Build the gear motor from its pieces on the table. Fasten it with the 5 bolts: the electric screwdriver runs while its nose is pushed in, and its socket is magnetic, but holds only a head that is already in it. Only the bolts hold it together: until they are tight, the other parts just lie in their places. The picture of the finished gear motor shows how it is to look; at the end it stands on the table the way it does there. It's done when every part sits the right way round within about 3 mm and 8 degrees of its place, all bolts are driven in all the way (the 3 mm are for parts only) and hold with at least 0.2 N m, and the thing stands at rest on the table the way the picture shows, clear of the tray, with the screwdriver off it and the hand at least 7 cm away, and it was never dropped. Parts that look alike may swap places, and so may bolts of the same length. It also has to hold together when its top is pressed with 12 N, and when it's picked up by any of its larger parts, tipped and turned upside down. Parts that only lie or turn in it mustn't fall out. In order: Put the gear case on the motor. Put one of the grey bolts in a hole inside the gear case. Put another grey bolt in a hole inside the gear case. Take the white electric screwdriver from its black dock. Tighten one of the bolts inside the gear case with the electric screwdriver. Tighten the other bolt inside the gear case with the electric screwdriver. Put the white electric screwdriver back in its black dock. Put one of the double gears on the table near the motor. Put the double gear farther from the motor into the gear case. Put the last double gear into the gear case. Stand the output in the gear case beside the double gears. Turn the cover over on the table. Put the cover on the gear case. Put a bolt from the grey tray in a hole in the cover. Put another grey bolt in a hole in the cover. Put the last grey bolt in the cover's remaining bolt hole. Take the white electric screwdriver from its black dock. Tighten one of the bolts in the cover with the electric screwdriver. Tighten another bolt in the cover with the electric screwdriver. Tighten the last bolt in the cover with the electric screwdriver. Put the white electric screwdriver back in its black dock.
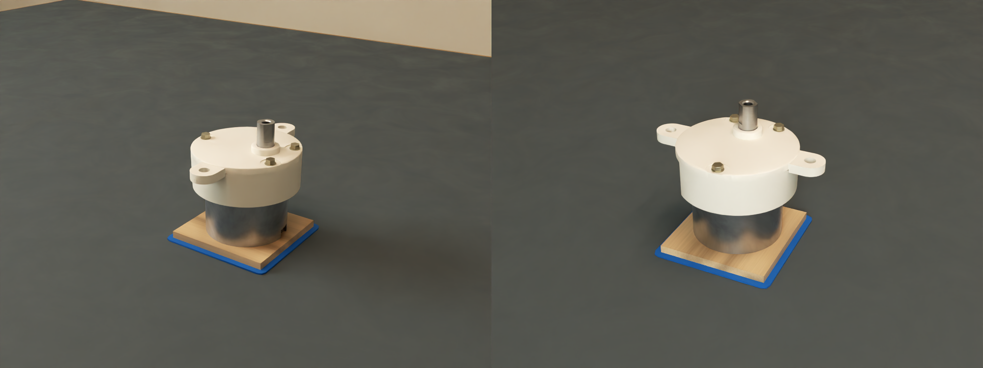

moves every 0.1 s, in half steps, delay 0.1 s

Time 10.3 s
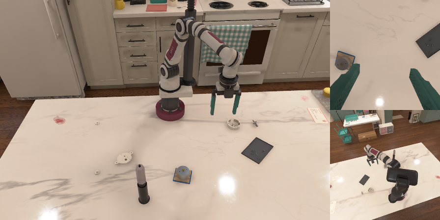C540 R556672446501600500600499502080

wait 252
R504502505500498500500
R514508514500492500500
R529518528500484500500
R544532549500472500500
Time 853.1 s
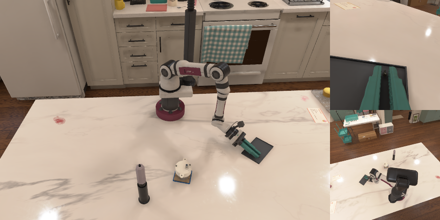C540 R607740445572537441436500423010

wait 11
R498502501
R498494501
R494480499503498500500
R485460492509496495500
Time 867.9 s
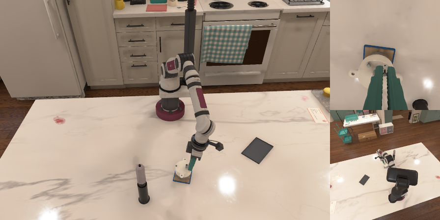C540 R521721415483598503481500402006

R501510502
R501510502
hold
R500506500
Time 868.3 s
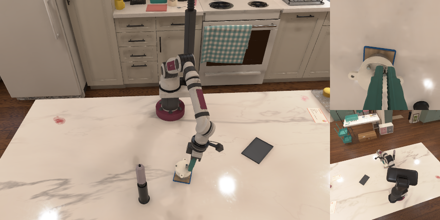C540 R521723415483598503481500402006

R500506500
R500508500
R500506500
R500506500
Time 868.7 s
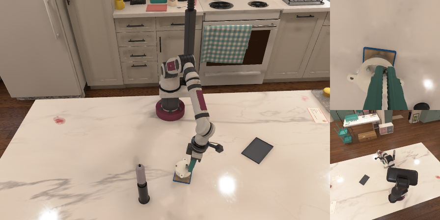C540 R521724415483598503481500402006

hold
R500508500
hold
hold
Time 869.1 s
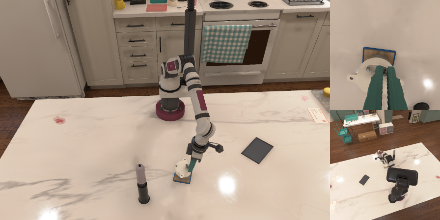C540 R521724415482598503481499402006

hold
hold
hold
hold
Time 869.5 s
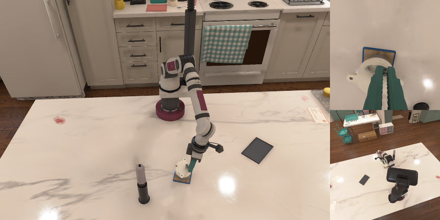C540 R521724415482598503481499402006

R498500501
R497486500
R497476500
R499482498
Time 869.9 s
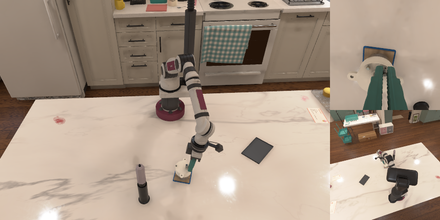C540 R521722415483598503481499402006

hold
hold
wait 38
R500502500
R502506499
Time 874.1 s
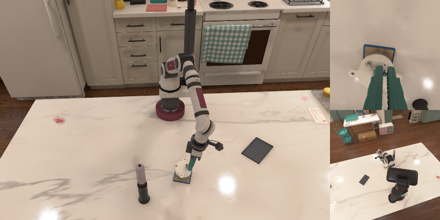C540 R521721415483598503481500402006

R502510499
R502510499
R502508499
R503506500
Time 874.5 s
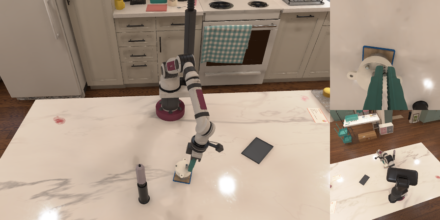C540 R521723415483598503481500402006

R503506500
R501508502
R500508500
R500506500
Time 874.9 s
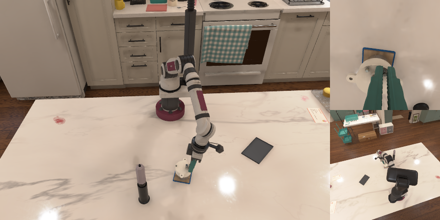C540 R521724415483598503481500402006

R502504499
hold
hold
hold
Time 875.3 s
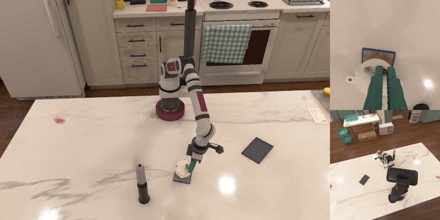C540 R521725415482598503481500402006

hold
hold
hold
hold
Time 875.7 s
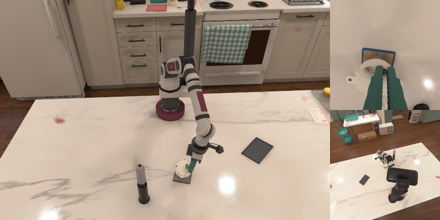C540 R521725415482598503481500402006

hold
R500502500
R500504500
hold
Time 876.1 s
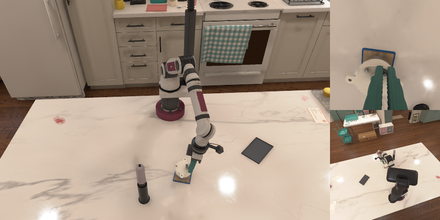C540 R521725415483598503481500402006

hold
hold
hold
hold
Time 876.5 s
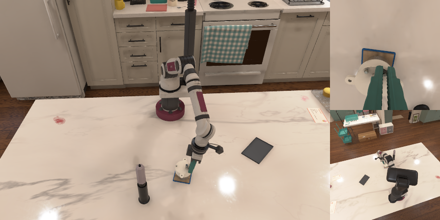C540 R521725415483598503481500402006

hold
hold
hold
hold
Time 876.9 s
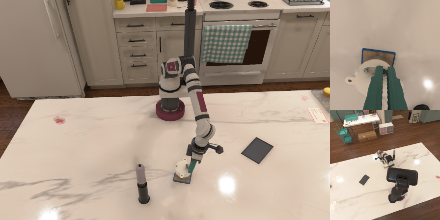C540 R521725415483598503481500402006

hold
hold
hold
hold
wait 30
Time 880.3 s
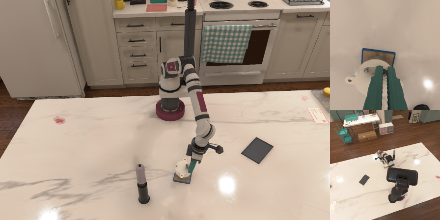C540 R521725415483598503481500402006

hold
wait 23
R500500500500500500514
R500500500500500500505
hold
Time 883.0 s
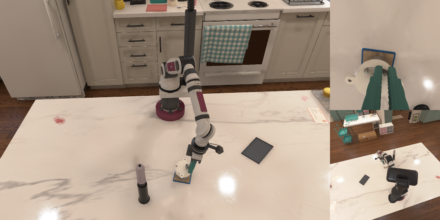C540 R521725415483598503481500402016

hold
hold
hold
hold
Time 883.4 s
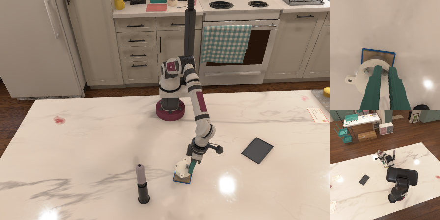C540 R521725415483598503481500402011

hold
hold
hold
hold
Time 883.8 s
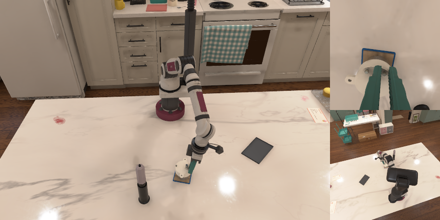C540 R521725415483598503481500402011

hold
hold
hold
hold
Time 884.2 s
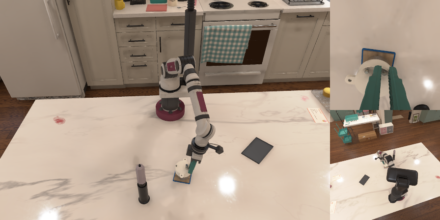C540 R521725415483598503481500402011

hold
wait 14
R501490502
R501472502
R501452502
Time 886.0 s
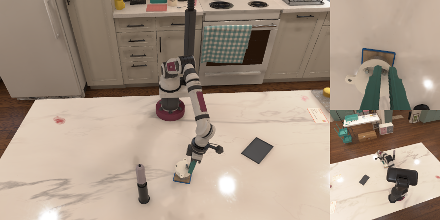C540 R521725415483598503481500402011

R503442500
R503450500
R502474499
hold
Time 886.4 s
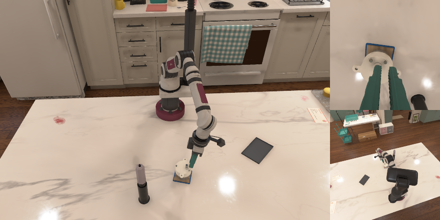C540 R522715415483598503481499402011

hold
hold
hold
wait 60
R500500500500500500505
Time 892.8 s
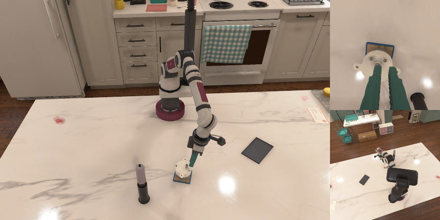C540 R522714415483598503481500402011

R497498500500494503500
R493496498501486504500
R487494497502470509500
R482494494503456513505
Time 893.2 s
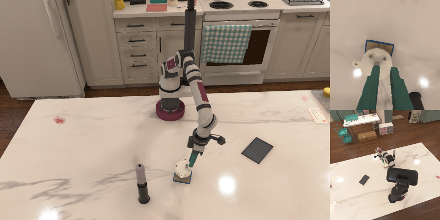C540 R521713414481598502488500401016

R479492494504448517500
R478492492507444520504
R476492494509444521500
R476492494509444521504
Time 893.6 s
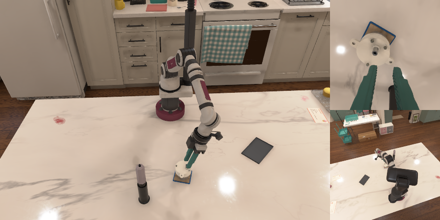C540 R517712413469595496525504403025

R478492495512444521500
R479494494514444523504
R479494494515446524500
R478494495516446523504
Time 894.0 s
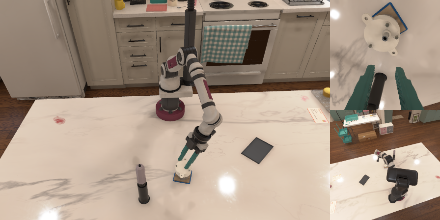C540 R512711412458590489559518421033

R478494495518446524500
R478494492518448524504
R479492494520450525500
R481490495520450525504
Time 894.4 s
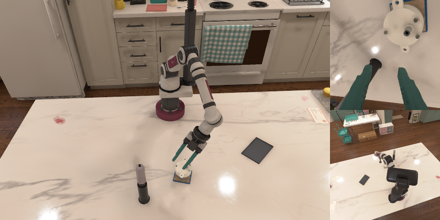C540 R508709411449584482579538451041

R481492495522450526500
R481494493523450525504
R479494494525450526500
R478494492526452528504
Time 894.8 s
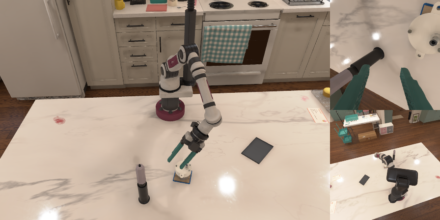C540 R504708409442578475581557489049

R478494492526454528500
R478496492526454528504
R478496492527454529500
R481496493529454528504
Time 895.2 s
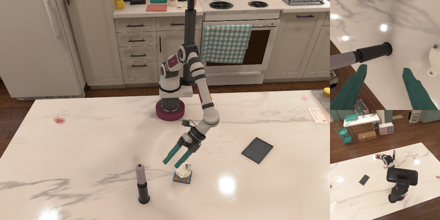C540 R499707408437571468566570526057

R481494493529456528500
R482494494530456530500
R482494494530458530500
R481494493530458530500
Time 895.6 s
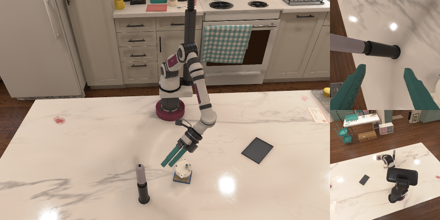C540 R495706407434565462537572558061

R481494493531458531500
R482496494531458531500
R483498496531460531500
R481498495533460533500
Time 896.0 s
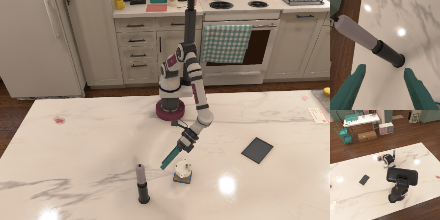C540 R491705405433559456502561579061

R482498494533460533500
R482500494533460533500
R484500493533462533500
R481500493533462533500
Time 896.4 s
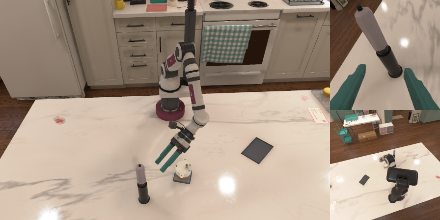C540 R488705404433555450466537586061

R482498494533464533500
R483498496531464531500
R486500496523472525500
R490502498516482516500
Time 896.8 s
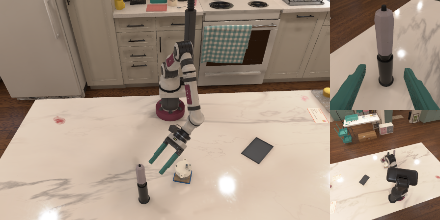C540 R484705403435552445439507579061

R496502498508492509500
hold
hold
R500500500500500500500
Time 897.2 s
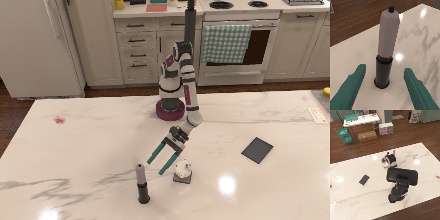C540 R483705403435550443434500575061

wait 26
R492502494500498500494
R466510471500494500500
R442518452500492500491
R439514449500494500500
R450506456500496500496
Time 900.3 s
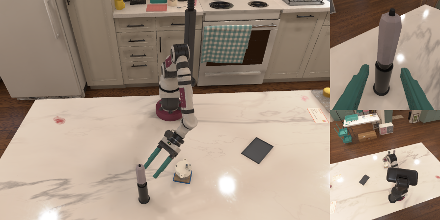C540 R477707397437551442432500573050

R462500464
R473498473
R487498485
hold
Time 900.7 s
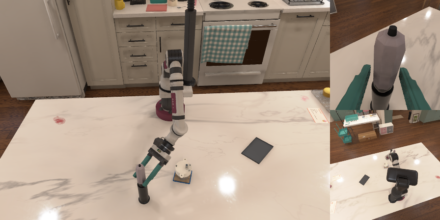C540 R469708390437551441431499572046

hold
hold
hold
R500500500499498498460
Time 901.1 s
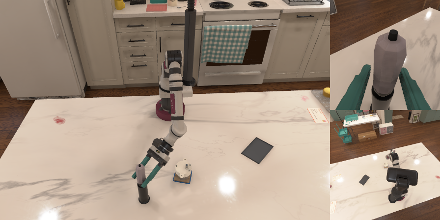C540 R468708389438551440431500572046

R500500500499498498460
R500500500500500500460
R500500500500500500466
R500500500500500500500
